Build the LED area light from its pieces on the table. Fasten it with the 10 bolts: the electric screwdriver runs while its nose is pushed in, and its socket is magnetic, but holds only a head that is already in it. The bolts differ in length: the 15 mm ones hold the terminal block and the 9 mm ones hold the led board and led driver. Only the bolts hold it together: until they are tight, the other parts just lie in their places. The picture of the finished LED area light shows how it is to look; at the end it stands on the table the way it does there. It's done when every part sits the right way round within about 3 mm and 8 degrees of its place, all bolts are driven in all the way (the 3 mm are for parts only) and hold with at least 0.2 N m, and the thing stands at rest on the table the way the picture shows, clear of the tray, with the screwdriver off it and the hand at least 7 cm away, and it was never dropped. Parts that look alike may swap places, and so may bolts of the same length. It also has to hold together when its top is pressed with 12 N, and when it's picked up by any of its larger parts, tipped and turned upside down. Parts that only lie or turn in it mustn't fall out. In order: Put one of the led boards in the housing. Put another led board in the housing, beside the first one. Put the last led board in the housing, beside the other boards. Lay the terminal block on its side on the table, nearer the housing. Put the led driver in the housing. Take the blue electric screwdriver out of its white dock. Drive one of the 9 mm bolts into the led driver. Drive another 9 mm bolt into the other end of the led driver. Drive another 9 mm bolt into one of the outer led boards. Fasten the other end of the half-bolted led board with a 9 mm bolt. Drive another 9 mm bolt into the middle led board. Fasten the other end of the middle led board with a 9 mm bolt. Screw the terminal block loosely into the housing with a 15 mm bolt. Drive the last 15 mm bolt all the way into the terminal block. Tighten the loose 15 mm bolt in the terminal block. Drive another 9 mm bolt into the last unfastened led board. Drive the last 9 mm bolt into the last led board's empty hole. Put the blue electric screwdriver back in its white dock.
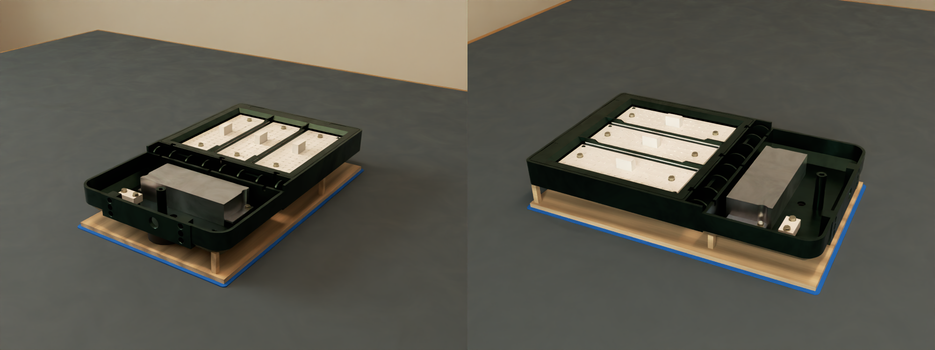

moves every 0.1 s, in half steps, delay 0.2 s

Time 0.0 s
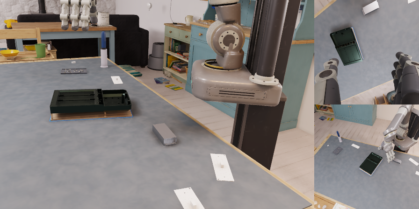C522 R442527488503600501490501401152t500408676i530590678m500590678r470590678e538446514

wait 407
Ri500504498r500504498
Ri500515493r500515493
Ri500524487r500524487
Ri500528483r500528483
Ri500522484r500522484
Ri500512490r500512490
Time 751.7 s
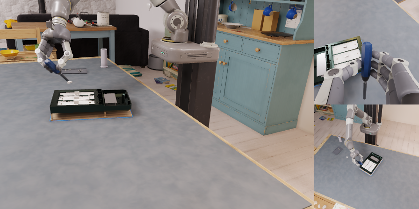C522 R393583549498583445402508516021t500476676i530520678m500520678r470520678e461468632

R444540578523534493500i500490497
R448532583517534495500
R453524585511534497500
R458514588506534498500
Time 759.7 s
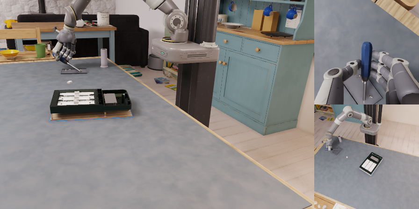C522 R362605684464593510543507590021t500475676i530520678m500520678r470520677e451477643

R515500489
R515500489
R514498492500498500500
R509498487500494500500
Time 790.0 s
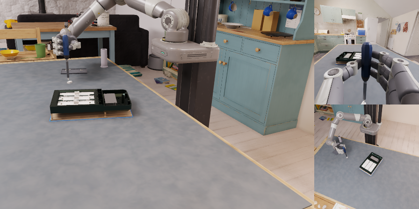C522 R387577617524499403403501476021t500476676i530520678m500520678r470520677e447512698

hold
hold
hold
hold
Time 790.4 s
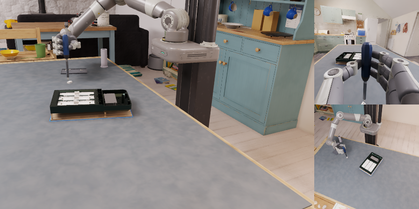C522 R387577617525499403403501475021t500476676i530520678m500520678r470520677e447512698

hold
hold
hold
hold
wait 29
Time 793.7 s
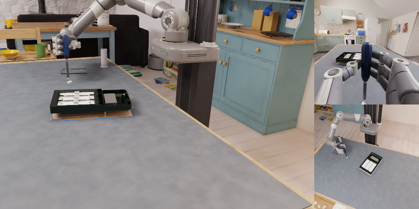C522 R387577617525499403403501475021t500476676i530520678m500520678r470520677e447512698

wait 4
R501502502
R501504504502500499500
R501506504
R502508501
hold
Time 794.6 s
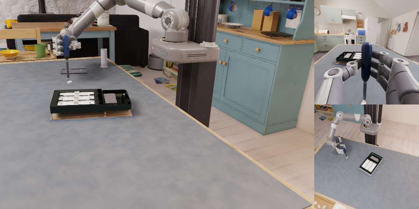C522 R387578617525500403403501475021t500476676i530520678m500520678r470520677e447513698

hold
R500498500
hold
hold
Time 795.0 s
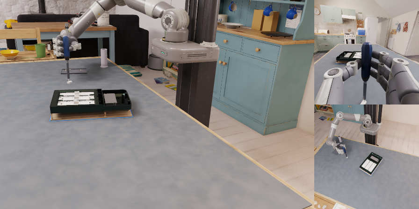C522 R387579617525500403403501475021t500476676i530520678m500520678r470520677e447513698

hold
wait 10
R500500500
hold
hold
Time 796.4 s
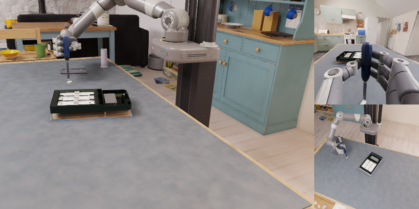C522 R387579617525500403403501475021t500476676i530520678m500520678r470520677e447513698

hold
hold
hold
hold
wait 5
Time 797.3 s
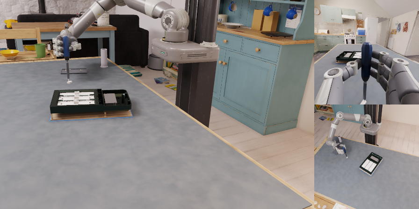C522 R387579617525500403403501475021t500476676i530520678m500520678r470520677e447513698

hold
hold
hold
hold
R498498501
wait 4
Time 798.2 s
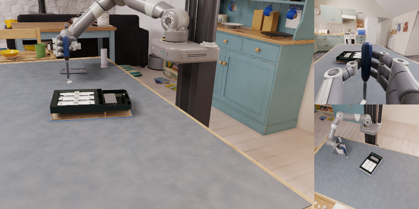C522 R387579618525500403403501475021t500476676i530520678m500520678r470520677e447513698

hold
hold
hold
hold
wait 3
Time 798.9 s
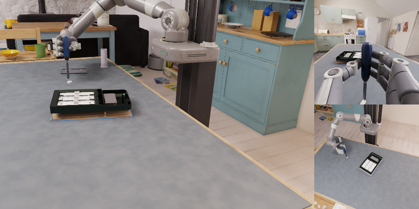C522 R387579618525500403403501475021t500476676i530520678m500520678r470520677e447513698

hold
hold
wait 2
R499500498
R501504496
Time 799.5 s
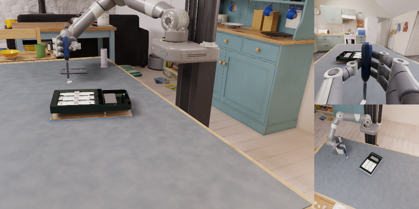C522 R387579618525500403403501475021t500476676i530520678m500520678r470520677e447513698

R501506496
R502504499
R501502502
hold
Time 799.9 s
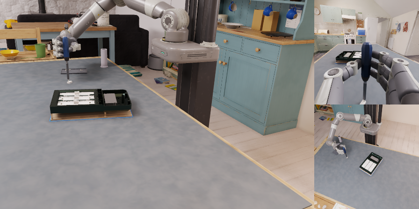C522 R387580617525500403403501475021t500476676i530520678m500520678r470520677e447514698

hold
R500498500
hold
hold
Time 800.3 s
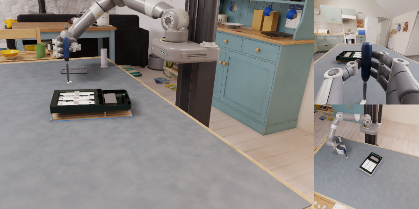C522 R387580617525500403403501475021t500476676i530520678m500520678r470520677e447514698

hold
R500500500
R502504499
R500504494506500498500
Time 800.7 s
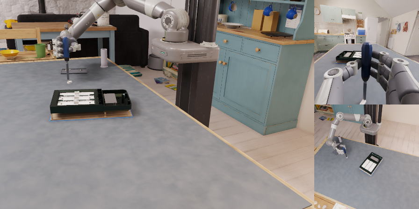C522 R387580617525500403403501475021t500476676i530520678m500520678r470520677e447514698

R495502485511500497500
R493500477515500495500
R492500475519500492500
R490500474519500492500
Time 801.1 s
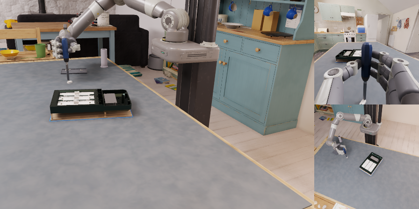C522 R386582614525506403403505476021t500476676i530520678m500520678r470520677e446511695

R490502474519500492500
R490502474519500492500
R490500474517500493500
R494496481513500494500
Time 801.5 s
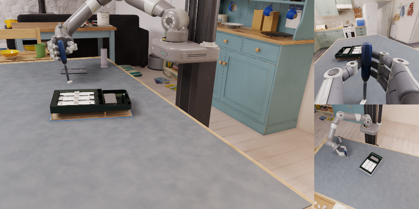C522 R384582609526518405404515477021t500476676i530520678m500520678r470520677e444505687

R495490491
R498490501
R501494502
hold
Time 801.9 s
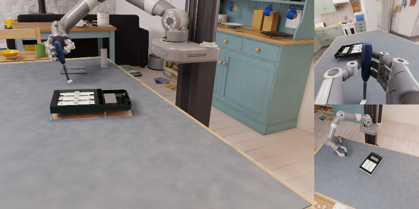C522 R383581606526523406404518478021t500476676i530520678m500520678r470520677e443502683

hold
hold
hold
hold
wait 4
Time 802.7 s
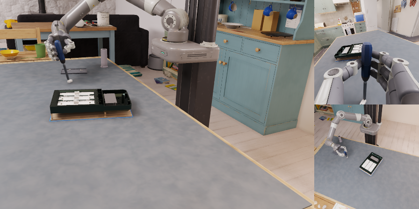C522 R383581606526523406404518478021t500476676i530520678m500520678r470520677e444502684

hold
hold
hold
hold
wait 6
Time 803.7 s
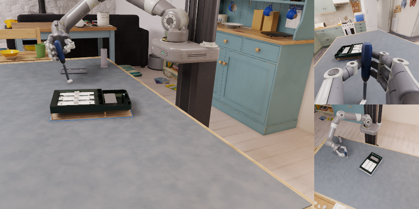C522 R383581606526523406404518478021t500476676i530520678m500520678r470520677e444502684

hold
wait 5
Ri500489496
hold
hold
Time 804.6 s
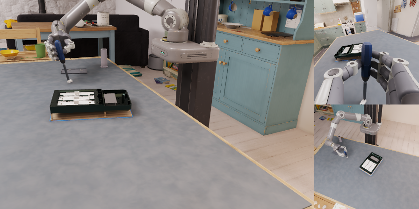C522 R383581606526523406404518478021t500476676i530520678m500520678r470520677e444502684

hold
Ri500490496
hold
hold
hold
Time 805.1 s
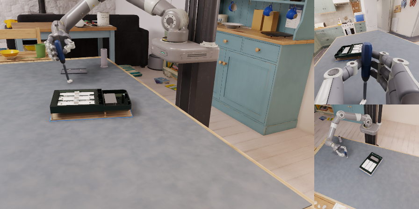C522 R383581606526523406404518478021t500476676i530519678m500520678r470520677e444502684

hold
hold
hold
hold
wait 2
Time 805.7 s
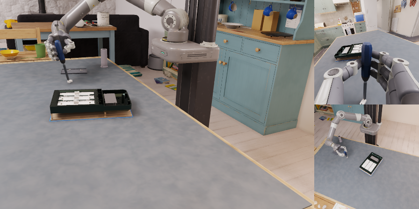C522 R383581606526523406404518478021t500476676i530519678m500520678r470520677e444502684

hold
hold
hold
Ri500490497
hold
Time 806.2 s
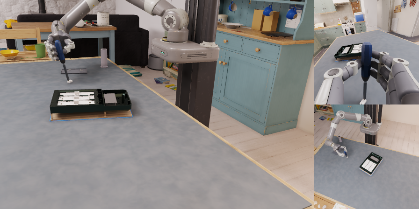C522 R383581606526523406404518478021t500476676i530519678m500520678r470520677e444502684

hold
hold
hold
hold
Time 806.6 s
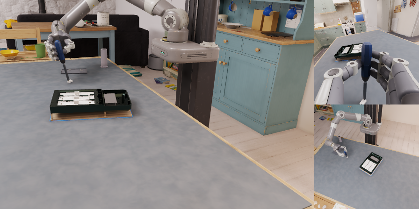C522 R383581606526523406404518478021t500476676i530520678m500520678r470520677e444502684

hold
hold
hold
hold
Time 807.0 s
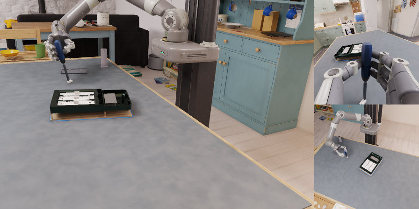C522 R383581606526523406404518478021t500476676i530520678m500520678r470520677e444502684

hold
hold
hold
hold
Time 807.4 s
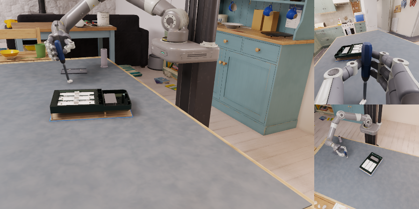C522 R383581606526523406404518478021t500476676i530520678m500520678r470520677e444502684

hold
hold
hold
hold
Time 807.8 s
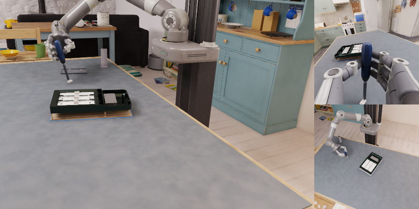C522 R383581606526523406404518478021t500476676i530520678m500520678r470520677e444502684

hold
hold
hold
R500498500
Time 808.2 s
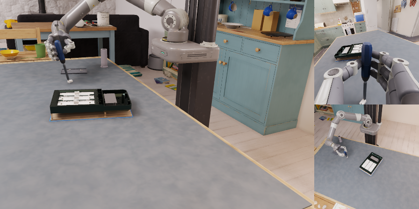C522 R383581606526523406404518478021t500476676i530520678m500520678r470520677e444502684

R499490498
R499480498
R509476489500498500500
R522476477500496500500
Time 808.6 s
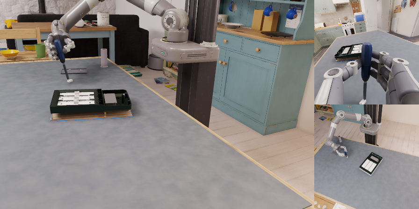C522 R383579606526523406404518478021t500476676i530520678m500520678r470520677e444500683

R536480460500492500500
R547480448500488500500
R553482442500488500500
R553482442500488500500
